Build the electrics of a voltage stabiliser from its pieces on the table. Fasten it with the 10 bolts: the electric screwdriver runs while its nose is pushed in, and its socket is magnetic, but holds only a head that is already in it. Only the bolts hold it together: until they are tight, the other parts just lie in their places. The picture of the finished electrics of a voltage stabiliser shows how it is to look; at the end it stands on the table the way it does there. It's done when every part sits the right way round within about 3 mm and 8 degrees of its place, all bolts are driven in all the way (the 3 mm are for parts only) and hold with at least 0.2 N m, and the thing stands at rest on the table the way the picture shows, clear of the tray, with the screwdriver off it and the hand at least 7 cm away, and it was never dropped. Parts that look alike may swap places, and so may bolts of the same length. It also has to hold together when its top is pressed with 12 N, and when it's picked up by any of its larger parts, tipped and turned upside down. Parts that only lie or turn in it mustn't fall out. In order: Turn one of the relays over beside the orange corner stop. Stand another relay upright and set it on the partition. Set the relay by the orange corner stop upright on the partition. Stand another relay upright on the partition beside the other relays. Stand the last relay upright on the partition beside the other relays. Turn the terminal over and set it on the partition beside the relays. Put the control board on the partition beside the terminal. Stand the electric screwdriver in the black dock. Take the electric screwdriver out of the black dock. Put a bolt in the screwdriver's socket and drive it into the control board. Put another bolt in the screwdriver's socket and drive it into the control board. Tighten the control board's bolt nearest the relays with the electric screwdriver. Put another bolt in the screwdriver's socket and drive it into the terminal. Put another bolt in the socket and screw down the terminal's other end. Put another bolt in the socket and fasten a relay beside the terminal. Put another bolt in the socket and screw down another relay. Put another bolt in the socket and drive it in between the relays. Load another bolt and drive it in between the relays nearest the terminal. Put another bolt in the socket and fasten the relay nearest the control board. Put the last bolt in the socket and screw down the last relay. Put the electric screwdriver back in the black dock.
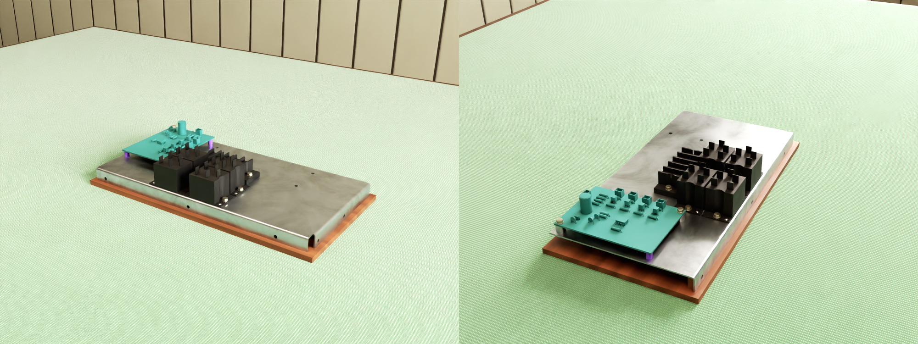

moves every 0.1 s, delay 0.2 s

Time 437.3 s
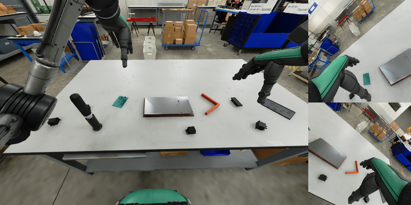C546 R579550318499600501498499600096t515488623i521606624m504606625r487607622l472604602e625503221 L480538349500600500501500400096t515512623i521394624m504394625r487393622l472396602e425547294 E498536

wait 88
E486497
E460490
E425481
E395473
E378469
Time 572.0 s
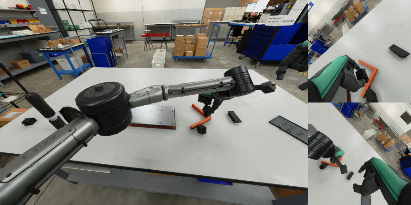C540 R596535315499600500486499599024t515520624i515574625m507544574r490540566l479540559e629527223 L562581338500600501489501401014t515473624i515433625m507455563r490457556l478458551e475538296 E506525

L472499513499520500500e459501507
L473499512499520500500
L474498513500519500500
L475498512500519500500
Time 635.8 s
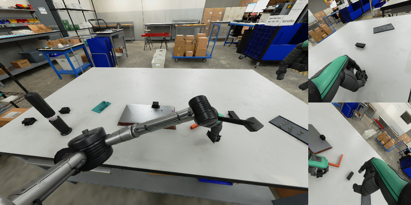C540 R596535315499600500486499599024t515520624i515574625m507544574r490540566l479540559e630527223 L563592311525595483439501420012t515472624i515434625m507455563r490457556l478458551e456572290 E506525

L498499500493488487500
L498499500494488487500e488516489
L497499500494487486500
L497500499494487486500
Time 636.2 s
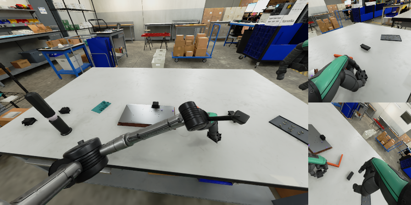C540 R596535315499600500486500599024t515520624i515574625m507544574r490540566l479540559e630527223 L563592311545587479456502410012t515472624i515434625m507455563r490457556l478458551e451580286 E506525

L497502499495488486500
L498503499496488485500
L498505499497487485500
L498508498498489487500
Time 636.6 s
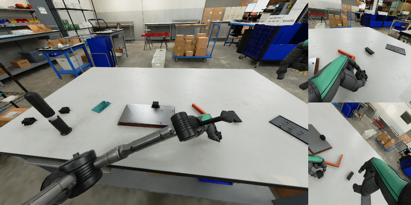C540 R596534315499600500486499599024t515520624i515574625m507544574r490540566l479540559e630527223 L562591311565574483473502404012t515472624i515434625m507455563r490457556l478458551e447587279 E506525

L498511499499492490500
L498514500499495494500
L498516501e495505492
L499512501
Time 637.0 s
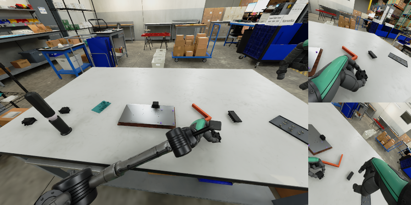C540 R596534315499600500486500599024t515520624i515574625m507544574r490540566l479540559e630527223 L562594311578562490486502401012t515472624i515434625m507455563r490457556l478458551e444595269 E506525

hold
hold
hold
hold
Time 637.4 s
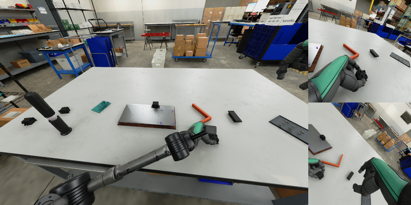C540 R596534315499600500486500599024t515520624i515574625m507544574r490540566l479540559e630527223 L562598312580560492488502401012t515472624i515434625m507455563r490457556l478458551e443596267 E506525

L500500500
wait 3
L500500500
L500502500
L499504500
L499505499
L500505499
L500505500
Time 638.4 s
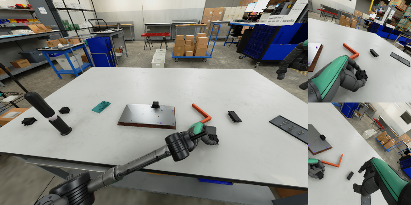C540 R596534315499600500486500599024t515520624i515574625m507544574r490540566l479540559e630527223 L562599312580560492488502401012t515472624i515434625m507455563r490457556l478458551e442597267 E506525

L500505500
L500499500
hold
hold
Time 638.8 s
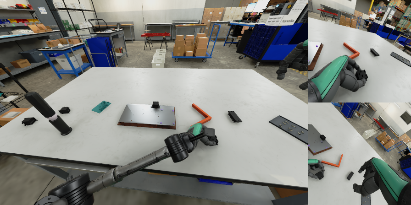C540 R596534315499600500486499599024t515520624i515574625m507544574r490540566l479540559e630527223 L562601312580560492488502401012t516472624i516435625m507455563r490457556l478458551e442597266 E506525

hold
hold
hold
hold
hold
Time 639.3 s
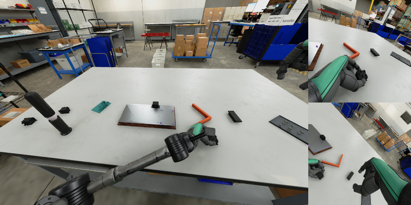C540 R596534315499600500486500599024t515520624i515574625m507544574r490540566l479540559e630527223 L562600312579560492488502401012t516472624i515434625m507455563r490457556l478458551e442597266 E506525

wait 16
Lt500484495
hold
hold
hold
hold
hold
hold
hold
hold
hold
hold
Lt501484495
hold
hold
Lt501484496
hold
hold
hold
hold
hold
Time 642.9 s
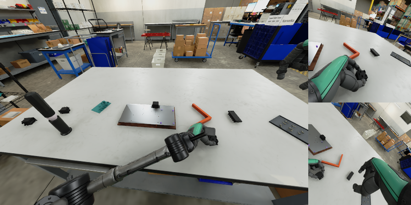C540 R596534315499600500486500599024t515520624i515574625m507544574r490540566l479540559e630527223 L562600312579560492488502401012t515472624i515434625m507455563r490457556l478458551e442597266 E506525

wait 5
Lt501485496i502516495
Lt501493498i501507498
Lt500501500i500499500
Lt500501500
Lt500502500i500499500
Lt500502500i500498500
Lt500504500i500496500
hold
Lm500501505r500500503l500500502
Lm500502507r500502506l501502505
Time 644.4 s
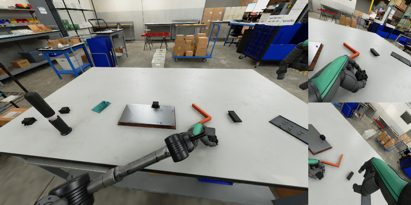C540 R596534315499600500486500599024t515520624i515574625m507544574r490540566l479540559e630527223 L562600312579560492488502401019t515476624i515430626m507455563r490457556l478458551e442597266 E506525

Lm500502508r500501503l501503505
L498493500m500500506r500502505l501502504
L494484500t500501500i500499500m500499504r500501505l500500503
L492482501501503502500t500506500i500495500l500500502
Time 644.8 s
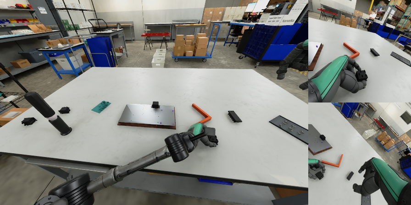C540 R596534315499600500486500599024t515520624i515574625m507544574r490540566l479540559e630527223 L562600312579560492488502401020t515478624i515428626m507457570r490458561l479460556e442597266 E506525

L494486502501509505500i500495500m499500502l500500502
L498491502501513508500
L500495502502516509500m500500501
L500496502503517509500
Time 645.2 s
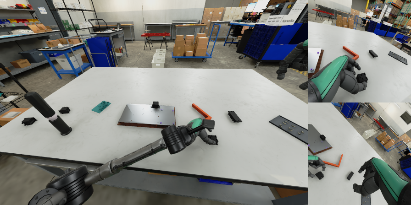C540 R596534315499600500486499599024t515520624i515574625m507544574r490540566l479540559e630527223 L559594312576564486480502402028t515483624i515424626m506456574r490459566l479461559e441594270 E506525

L500496502503517509500
L500497501504517510500
L501497501504517509500
L501496501505517508500
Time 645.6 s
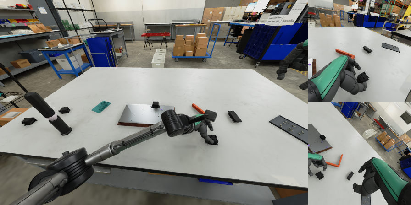C540 R596534315499600500486500599024t515520624i515574625m507544574r490540566l479540559e630527223 L559593312561574473457502410029t515483624i515423626m506456575r490459566l479461559e440585280 E506525

L501497501506517508500e505479516
L501497500506517508500
L501497500506517508500
L502497500507517507500
